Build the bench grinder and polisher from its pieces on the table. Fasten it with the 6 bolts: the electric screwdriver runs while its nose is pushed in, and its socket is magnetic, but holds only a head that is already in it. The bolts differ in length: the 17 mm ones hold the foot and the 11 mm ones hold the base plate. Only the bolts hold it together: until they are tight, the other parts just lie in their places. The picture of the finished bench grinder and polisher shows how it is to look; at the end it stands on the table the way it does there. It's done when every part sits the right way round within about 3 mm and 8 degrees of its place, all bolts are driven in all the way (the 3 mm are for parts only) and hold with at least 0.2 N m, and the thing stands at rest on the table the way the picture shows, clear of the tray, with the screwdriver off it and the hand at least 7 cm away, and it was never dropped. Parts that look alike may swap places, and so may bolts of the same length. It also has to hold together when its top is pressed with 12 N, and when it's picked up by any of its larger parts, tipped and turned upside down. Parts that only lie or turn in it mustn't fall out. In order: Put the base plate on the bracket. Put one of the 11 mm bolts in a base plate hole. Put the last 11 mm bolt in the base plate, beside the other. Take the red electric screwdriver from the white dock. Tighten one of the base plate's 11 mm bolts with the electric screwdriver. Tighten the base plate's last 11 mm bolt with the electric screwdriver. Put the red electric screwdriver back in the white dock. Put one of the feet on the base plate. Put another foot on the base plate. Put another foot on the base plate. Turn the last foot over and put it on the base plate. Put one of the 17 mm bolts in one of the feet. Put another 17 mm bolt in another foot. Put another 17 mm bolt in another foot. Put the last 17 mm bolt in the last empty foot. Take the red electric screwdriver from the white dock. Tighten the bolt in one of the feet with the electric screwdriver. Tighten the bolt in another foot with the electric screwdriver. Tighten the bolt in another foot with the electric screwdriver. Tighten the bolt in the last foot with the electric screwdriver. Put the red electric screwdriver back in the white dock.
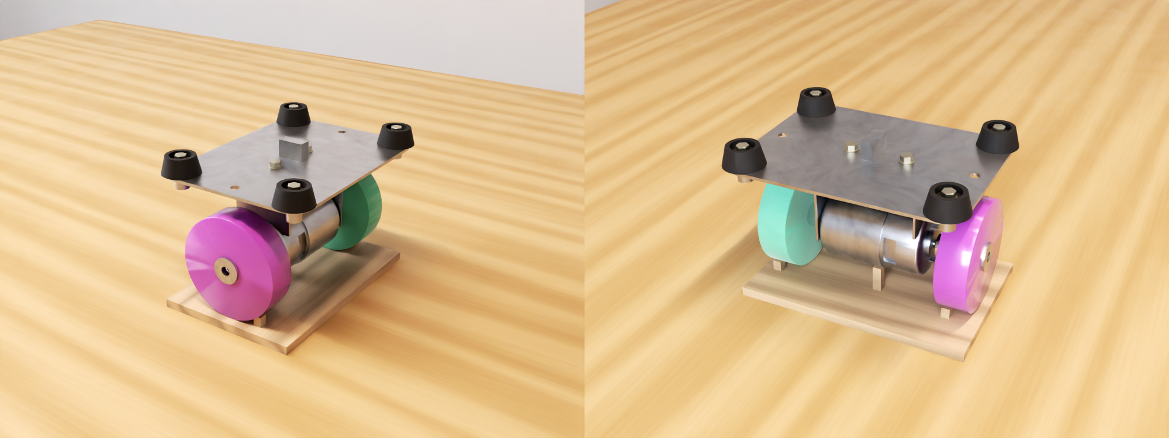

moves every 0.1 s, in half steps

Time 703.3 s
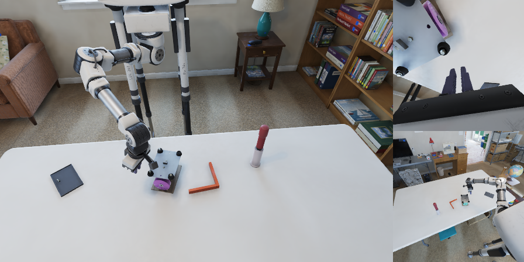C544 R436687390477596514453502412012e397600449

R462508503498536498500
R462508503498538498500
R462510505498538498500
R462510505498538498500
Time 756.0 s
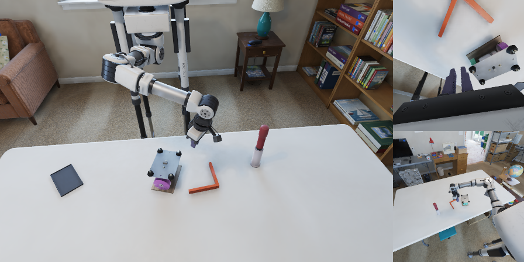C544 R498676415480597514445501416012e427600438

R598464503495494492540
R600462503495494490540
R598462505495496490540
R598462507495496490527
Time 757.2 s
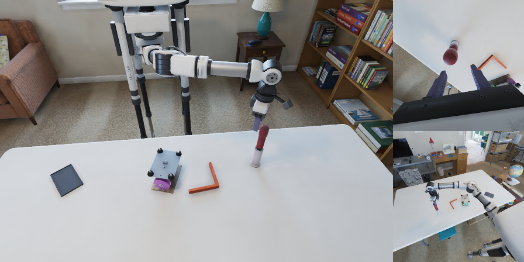C544 R560652419498600502456501410056e474598443

R542486501
R524490500498498496500
R510496499
hold
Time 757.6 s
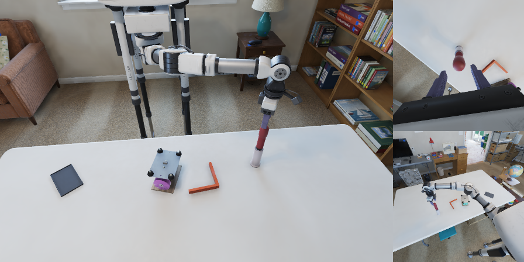C544 R566650419501600501457501410056e480598445

hold
hold
R500500500
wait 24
R500504500
R500512500
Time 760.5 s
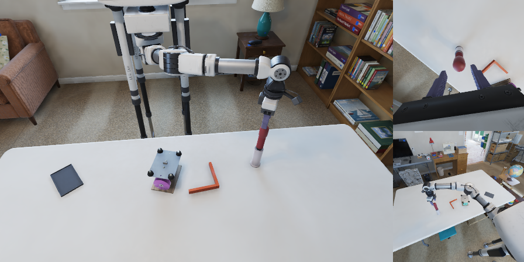C544 R566650419501600501457501410056e480598445

R500522498
R500536498
R500550500
R502560500
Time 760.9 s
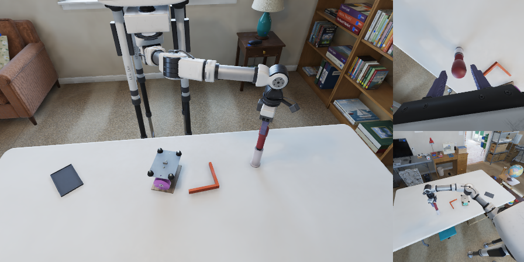C544 R566659419501600501457501410056e479602444

R500564498
R500558500
R500548500
R500536500
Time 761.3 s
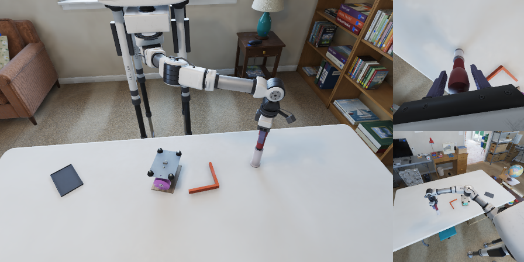C544 R566671419501600501457501410056e479607442

R500526500
R500516500
R500510500
R500506500
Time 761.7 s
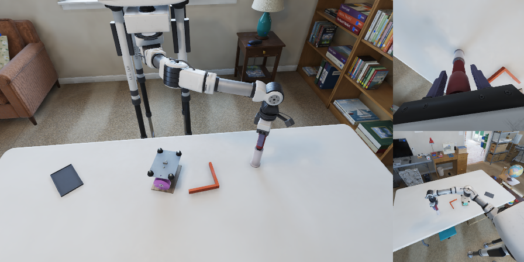C544 R566674418501600501457501410056e479609442

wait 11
R500500500500500500460
R500500500500500500460
R500500500500500500460
hold
hold
hold
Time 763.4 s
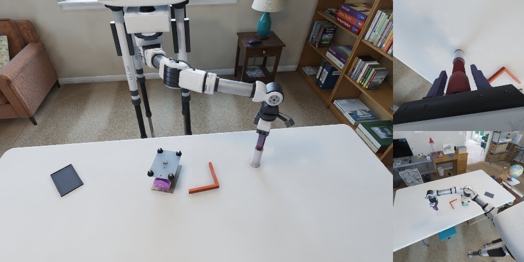C544 R566675419501600501457501410051e479610442

hold
R500500500500500500460
R500500500500500500490
R500500500500500500490
R500500500500500500490
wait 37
R500498500
R500494500
R500484500
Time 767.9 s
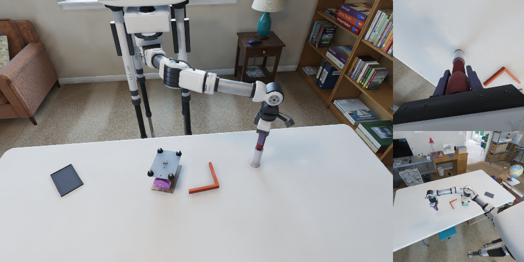C544 R566674418501600501457501410037e479609442

R500468500
R500452502
R500438500
R500428500
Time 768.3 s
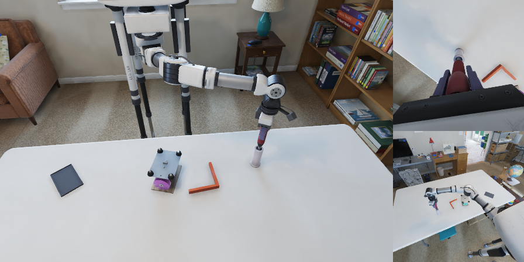C544 R566665418501600501457501410037e479605443

R498424500
R494424502
R484434501
R470450498
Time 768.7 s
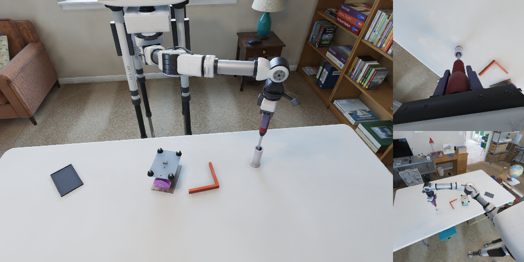C544 R565650419501600501457501410037e478598445

R450466497
R432478499
R416488498
R406492496
